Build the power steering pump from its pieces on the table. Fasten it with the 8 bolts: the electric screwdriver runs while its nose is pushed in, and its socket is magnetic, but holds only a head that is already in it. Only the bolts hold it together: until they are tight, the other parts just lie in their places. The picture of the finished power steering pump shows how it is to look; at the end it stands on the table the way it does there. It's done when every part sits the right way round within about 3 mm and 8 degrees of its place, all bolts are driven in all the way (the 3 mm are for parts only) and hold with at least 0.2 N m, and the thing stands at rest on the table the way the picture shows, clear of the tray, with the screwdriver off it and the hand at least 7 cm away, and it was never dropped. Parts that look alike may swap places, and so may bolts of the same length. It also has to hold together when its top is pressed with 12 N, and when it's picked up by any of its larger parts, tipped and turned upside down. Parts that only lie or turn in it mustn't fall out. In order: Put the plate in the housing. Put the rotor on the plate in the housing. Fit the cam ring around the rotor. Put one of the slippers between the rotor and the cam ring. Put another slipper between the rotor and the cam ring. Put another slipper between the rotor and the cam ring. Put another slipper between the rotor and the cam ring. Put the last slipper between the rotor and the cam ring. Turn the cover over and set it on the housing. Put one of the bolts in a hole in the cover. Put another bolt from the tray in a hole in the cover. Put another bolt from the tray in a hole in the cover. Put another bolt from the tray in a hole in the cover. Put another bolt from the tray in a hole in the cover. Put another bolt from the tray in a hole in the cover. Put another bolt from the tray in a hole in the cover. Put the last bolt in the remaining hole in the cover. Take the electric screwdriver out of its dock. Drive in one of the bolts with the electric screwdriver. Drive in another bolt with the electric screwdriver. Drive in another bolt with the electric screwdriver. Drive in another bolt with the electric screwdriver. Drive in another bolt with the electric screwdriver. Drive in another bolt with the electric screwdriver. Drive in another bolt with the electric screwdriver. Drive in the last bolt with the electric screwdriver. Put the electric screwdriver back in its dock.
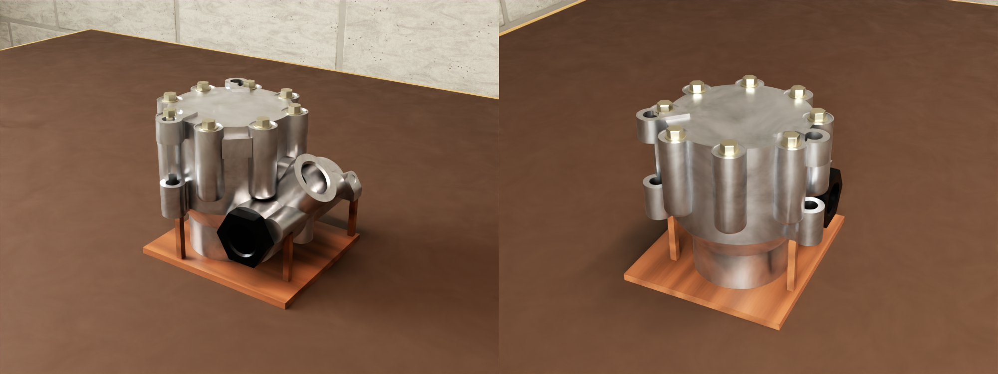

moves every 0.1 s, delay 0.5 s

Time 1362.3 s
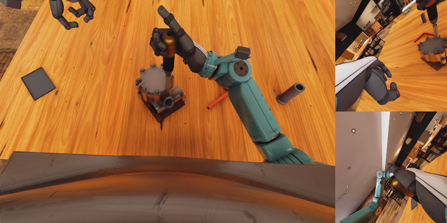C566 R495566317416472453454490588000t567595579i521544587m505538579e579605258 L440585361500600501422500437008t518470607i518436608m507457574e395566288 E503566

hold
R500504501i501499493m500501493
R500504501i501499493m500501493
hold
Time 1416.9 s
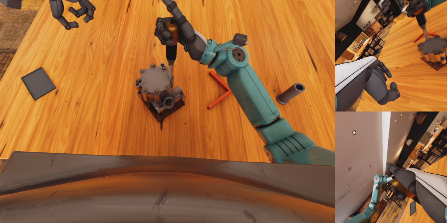C566 R496567328416472453455487588000t568594579i521539583m505532572e580601267 L440585361500600501422500437008t518470607i518436608m507457574e395566288 E503566

hold
hold
hold
hold
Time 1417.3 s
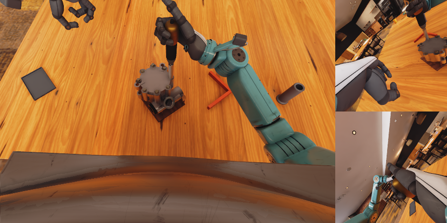C566 R496567328416472454455487589000t568594579i521539583m505532572e580601267 L440585361500600501422500437008t518470607i518436608m507457574e395566288 E503566

hold
hold
hold
hold
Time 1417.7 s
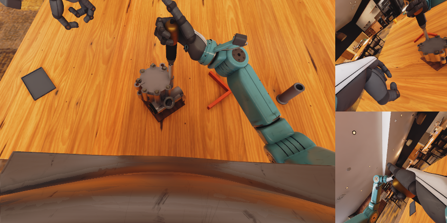C566 R496567328416473454455487589000t568594579i521539583m505532572e580601267 L440585361500600501422500437008t518470607i518436608m507457574e395566288 E503566

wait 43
R501503501
R501499501
R499492501
R497486500
R491482498
R482486496
R473492495
R467496495
R464499494e482500506
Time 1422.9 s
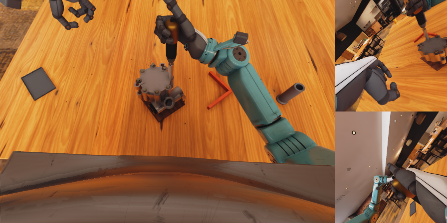C566 R496566328416472454455488589000t568594579i521539583m505531572e580601268 L440585361500600501422500437008t518470607i518436608m507457574e395566288 E503566

R464499494
R467500495
R473502496
R481505497
